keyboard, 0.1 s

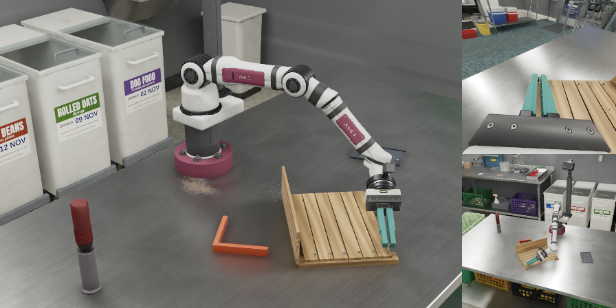R 336 908 1320, -4 38 -92, -100 0 5, 6. Camera 952, -1 45 89, 100 3 0

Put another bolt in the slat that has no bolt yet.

> a1 f1 s1 i1 j1 x6
